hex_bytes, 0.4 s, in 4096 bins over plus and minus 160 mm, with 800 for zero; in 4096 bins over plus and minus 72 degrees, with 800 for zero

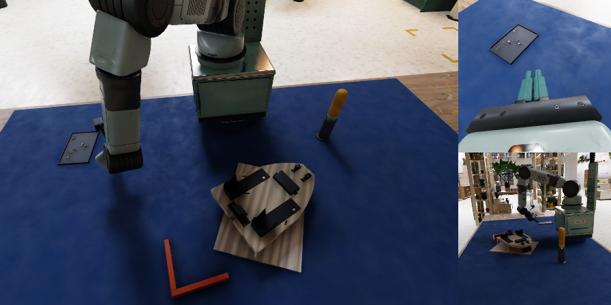R -353 568 492, -52 61 59, 66 -15 74, 6. Camera 633, 1 75 66, 100 -2 0

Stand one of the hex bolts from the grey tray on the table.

58E8E677B78996F919FFA
